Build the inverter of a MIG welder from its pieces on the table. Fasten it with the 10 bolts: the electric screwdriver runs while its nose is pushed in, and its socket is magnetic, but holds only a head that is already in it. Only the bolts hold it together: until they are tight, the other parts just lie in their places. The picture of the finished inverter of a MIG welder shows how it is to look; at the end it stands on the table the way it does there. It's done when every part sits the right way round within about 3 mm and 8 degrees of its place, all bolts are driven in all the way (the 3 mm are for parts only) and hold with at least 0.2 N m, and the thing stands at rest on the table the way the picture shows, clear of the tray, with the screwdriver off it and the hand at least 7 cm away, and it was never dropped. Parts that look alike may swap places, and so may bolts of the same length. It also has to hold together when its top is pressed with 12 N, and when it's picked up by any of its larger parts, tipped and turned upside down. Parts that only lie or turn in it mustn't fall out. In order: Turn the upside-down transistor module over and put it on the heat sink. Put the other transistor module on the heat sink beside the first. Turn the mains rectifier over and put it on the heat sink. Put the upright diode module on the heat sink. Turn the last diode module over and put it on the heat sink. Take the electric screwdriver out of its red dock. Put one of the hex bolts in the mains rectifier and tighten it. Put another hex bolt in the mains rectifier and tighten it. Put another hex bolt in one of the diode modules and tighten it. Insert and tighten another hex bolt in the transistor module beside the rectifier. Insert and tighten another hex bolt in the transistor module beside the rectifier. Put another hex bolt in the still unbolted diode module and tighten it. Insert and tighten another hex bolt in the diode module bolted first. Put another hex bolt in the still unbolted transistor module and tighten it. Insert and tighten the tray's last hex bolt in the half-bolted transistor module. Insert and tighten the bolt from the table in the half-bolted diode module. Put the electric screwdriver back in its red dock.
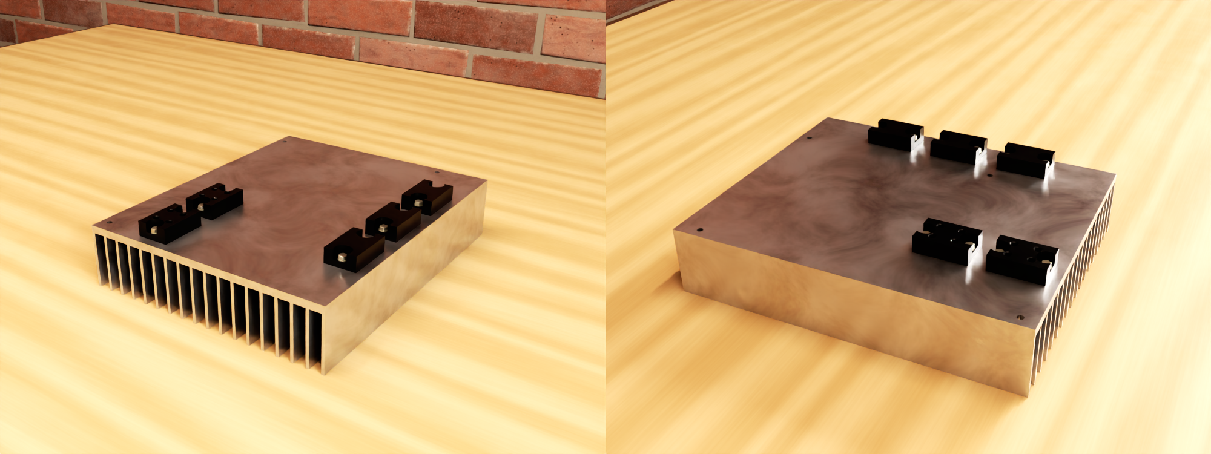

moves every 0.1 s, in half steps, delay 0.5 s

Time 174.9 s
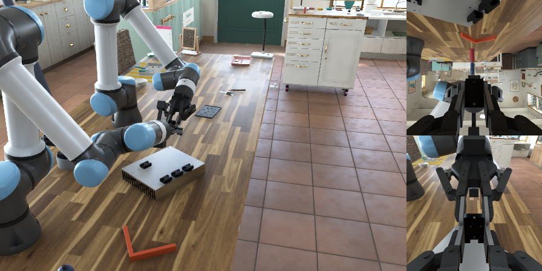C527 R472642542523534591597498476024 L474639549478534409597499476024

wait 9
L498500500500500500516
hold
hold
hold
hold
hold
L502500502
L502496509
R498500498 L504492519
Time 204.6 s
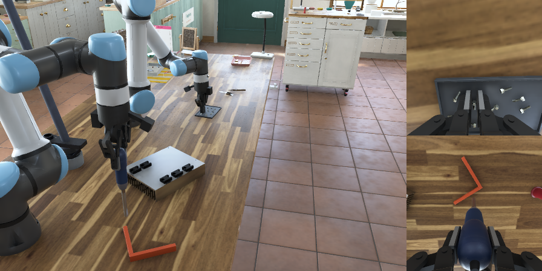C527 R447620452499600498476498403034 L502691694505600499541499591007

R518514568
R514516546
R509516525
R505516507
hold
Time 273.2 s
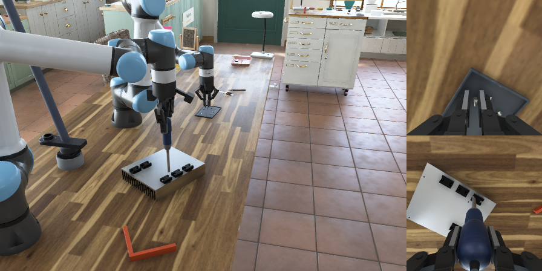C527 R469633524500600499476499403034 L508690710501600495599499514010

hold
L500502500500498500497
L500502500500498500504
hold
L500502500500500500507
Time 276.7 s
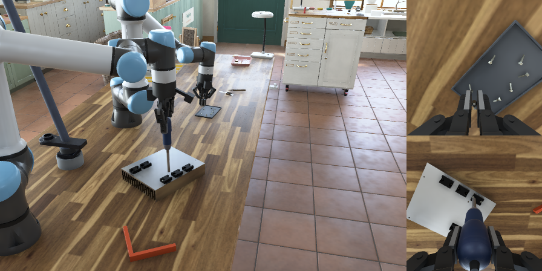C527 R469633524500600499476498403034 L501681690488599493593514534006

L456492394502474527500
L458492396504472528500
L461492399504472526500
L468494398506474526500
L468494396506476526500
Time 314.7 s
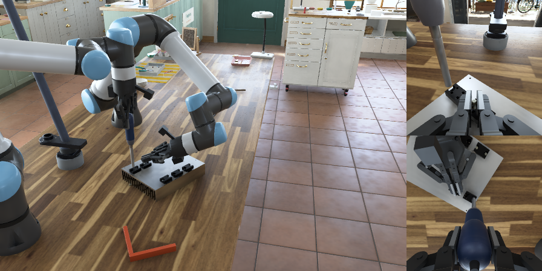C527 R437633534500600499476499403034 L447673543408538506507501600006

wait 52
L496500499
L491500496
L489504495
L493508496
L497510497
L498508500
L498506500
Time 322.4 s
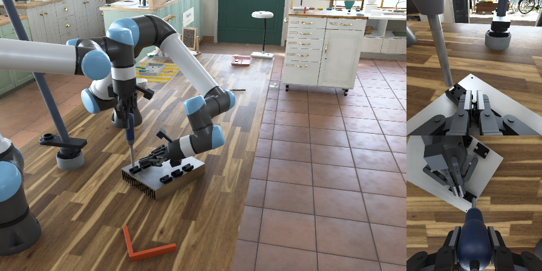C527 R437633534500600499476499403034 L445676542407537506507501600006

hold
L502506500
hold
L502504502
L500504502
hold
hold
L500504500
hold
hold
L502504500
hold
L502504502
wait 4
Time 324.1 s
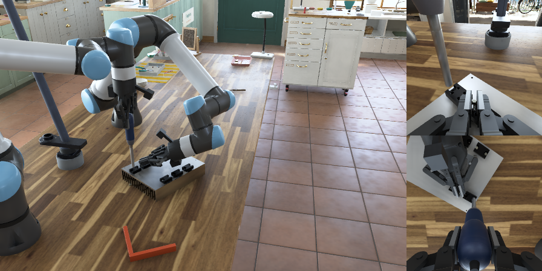C527 R437633534500600499476499403034 L445676542407537506507501600006

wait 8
L502504502
hold
hold
L500504502
L498504502
L498504500
L498504498
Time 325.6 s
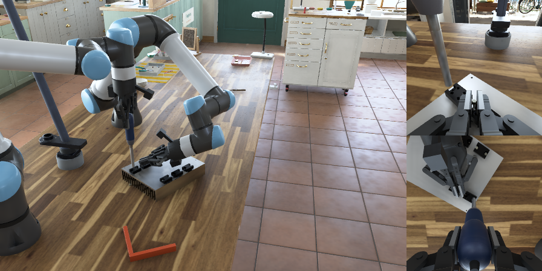C527 R437633534500600499476499403034 L445676542407537506506501600006

L500504498
hold
L502504498
L502504500
hold
hold
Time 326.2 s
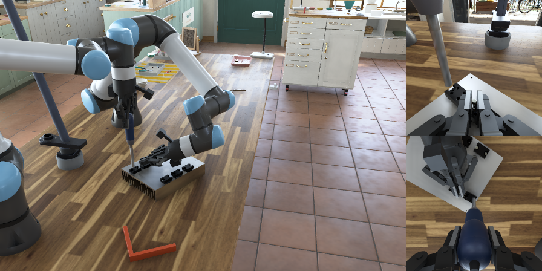C527 R437633534500600499476499403034 L445676542407537506507501600006

hold
hold
hold
hold
hold
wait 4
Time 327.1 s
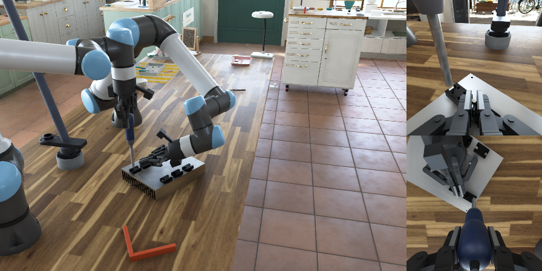C527 R437633534500600499476499403034 L445676542407537506506501600006

L502504502
hold
L499502504
hold
L498502502
L498502500
L498502498
hold
L501504496
hold
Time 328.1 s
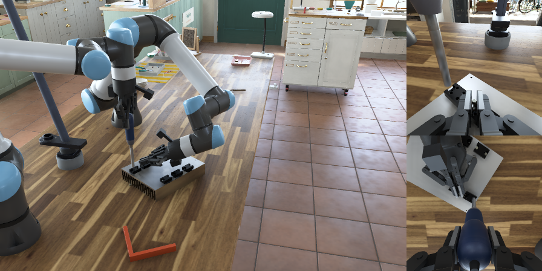C527 R437633534500600499476499403034 L445676543407537506506501600006

L502504498
hold
L504502501
hold
L502504500
L498502500
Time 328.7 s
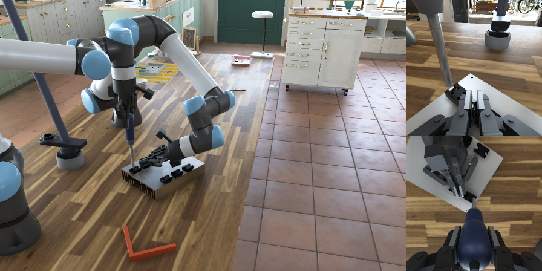C527 R437633534500600499476499403034 L445676542407537506507500600006

hold
hold
hold
hold
hold
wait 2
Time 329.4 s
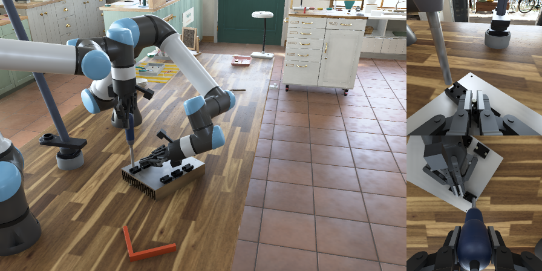C527 R437633534500600499476499403034 L445676542408538506507500600006

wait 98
L500500500500500502504
hold
hold
hold
hold
R503498503 L504498501
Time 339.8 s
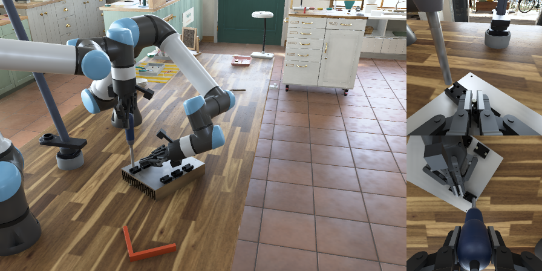C527 R437633534500600499476499403034 L445676542408538506507500600008

R508496508 L510494500
R518494520 L523488509495502497500
R526492530 L534486522489504493500
R530494531 L539488544482508490500
R529498527 L538494566477512485500
R523504517 L540500585469514481500
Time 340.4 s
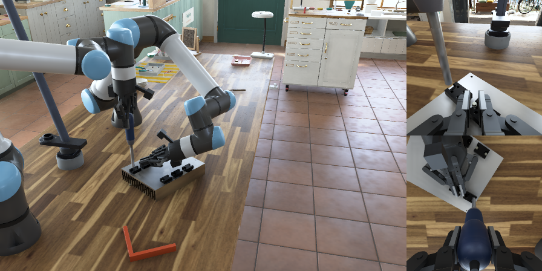C527 R437633535500600499476499403034 L446676542407537506507501600010

R510508508 L540504595466516480500
R502508502 L538506597468520478500
L538508597468522476500
L540508597468522476500
L543506598470524477500
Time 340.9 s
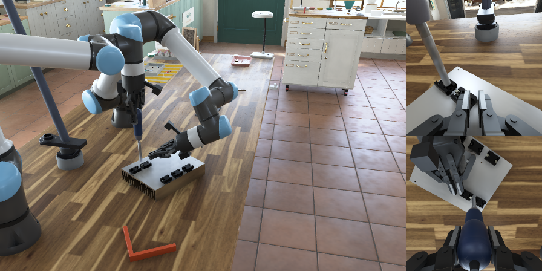C527 R444632541500600499476498403034 L454673552411545506513513598010

L545504598473526475500
L545502598475526476500
L544502596475528476500
L543504598475530476500
L542504596477530476500
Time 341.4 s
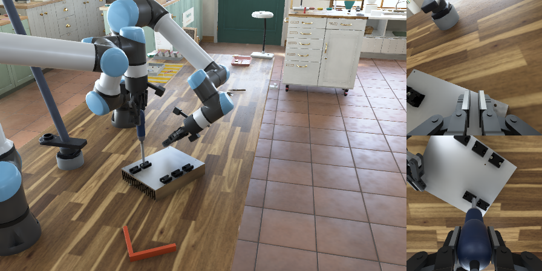C527 R445634543500600499476499403034 L465675578422562503533538586010

L544502596479532477500
L542502596481532477500
L542502598481532475500
L541502599481534475500
L541502599483534476500
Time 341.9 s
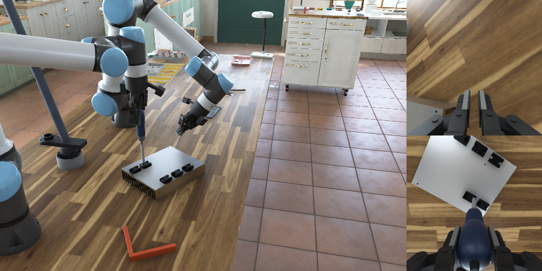C527 R445634542500600499476499403034 L478676605438578501561548563010

L542504598485534476500
L543504598487534475500
L545504598489536475500
L544506596489536475500
L542508596491536475500
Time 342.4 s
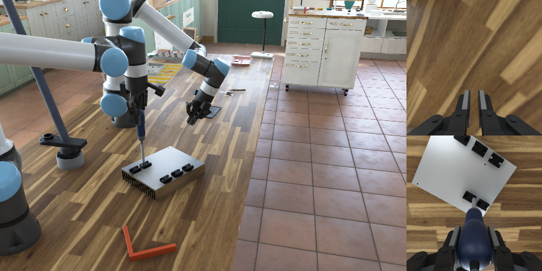C527 R445634542500600499476499403034 L489677632456590499585542532010

L542506598494536474500
L537506590495534476500
L535502582497530479500
L530506568498526481500
L523510552499520485500
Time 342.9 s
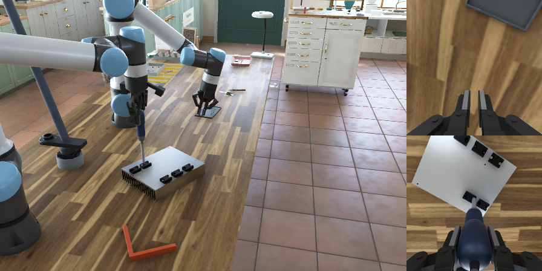C527 R445634542500600499476499403034 L501678658476597497597523497010

L514516530500512492500
L506518512
L502512502
L500504500500500498500
hold
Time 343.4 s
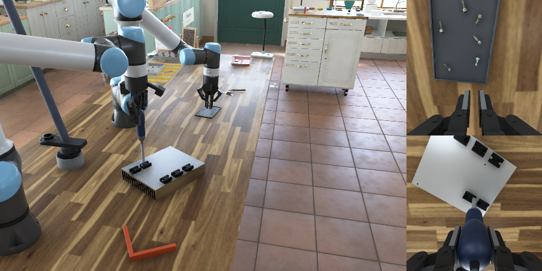C527 R445634542500600499476499403034 L511679681495600496595503468010

hold
hold
hold
hold
hold
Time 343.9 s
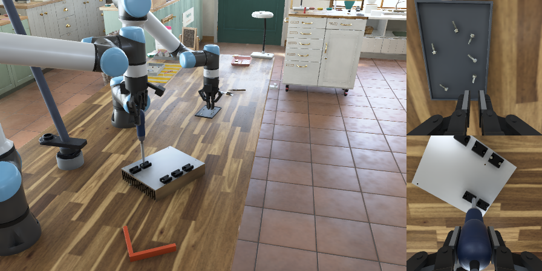C527 R445634543500600499476499403034 L512683685499600496593499463010

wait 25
L500502502
R493502503 L502508509
R487506503 L504514517
R491510502 L504518519
R498510500 L506518518
R500508500 L507520514
R500506500 L506520512
R500506500 L503516507
R500504500 L502512502
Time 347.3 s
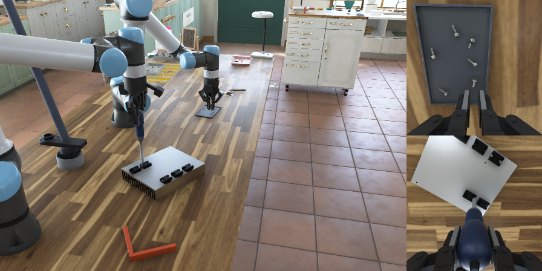C527 R444635543500600499476499403034 L513684687499600496593499463010

R502502500 L500508500
L500506498
R502502500 L500506500
R502502500 L500504500
R502502500 L500502500
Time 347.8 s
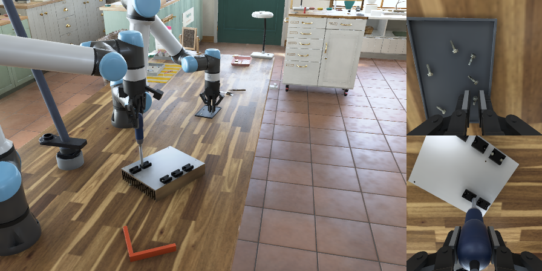C527 R443637543500600499476499403034 L514689691499600495593499463010

R500504500 L500500500500500500497
R498506500
R498508500
L500502500500500500497
hold
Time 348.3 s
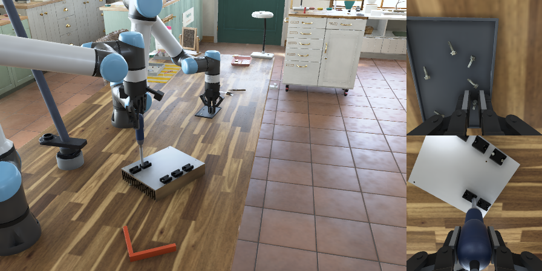C527 R444638543499600499476499403034 L514691691499600496593499463010

R498506500
hold
hold
R500506498
hold
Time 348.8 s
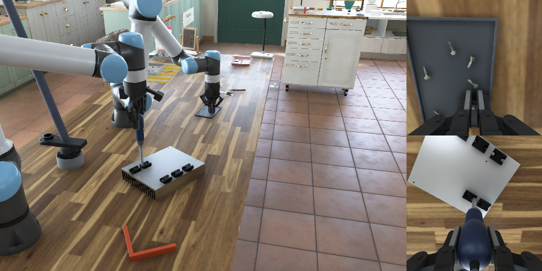C527 R444638543500600499476499403034 L514691691499600496593499463006

hold
R498506500
hold
hold
hold
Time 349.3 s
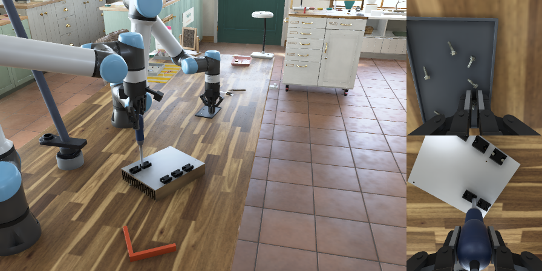C527 R444639543500600499476499403034 L514691691499600496593499463006

hold
hold
hold
hold
hold
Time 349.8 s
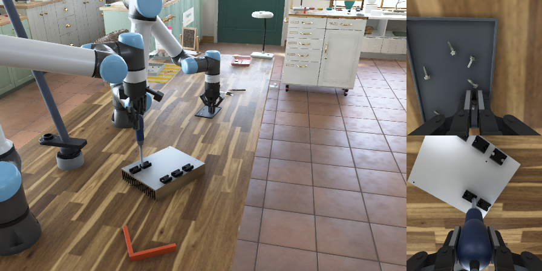C527 R444639543500600499476499403034 L514691691499600496593499463006

hold
R500506500 L500494500
R498508500 L500486500
R498508500 L498472489500496502500
L497462475499490506500
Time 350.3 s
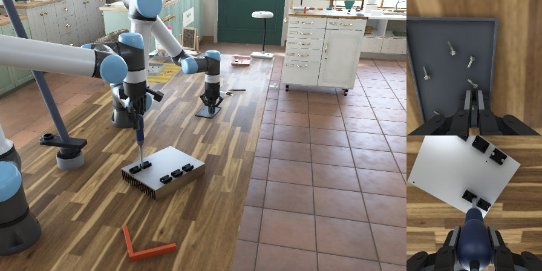C527 R444639543500600499476499403034 L514691691499600496593499463006

R500508500 L493460449499480512500
L487470421498470520500
L481480401498462526500
L478486390500460529500
L477488386502458529500
R500508500 L476488388501458531500
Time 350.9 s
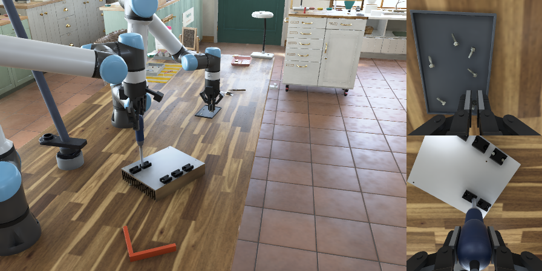C527 R444639543500600499476499403034 L514686688498600495594501466006

L477492392503458531500
L477494394507458532500
R498508500500500500500 L479494395507460530500
L483490392509462531500
R498508498 L484490390511462533500
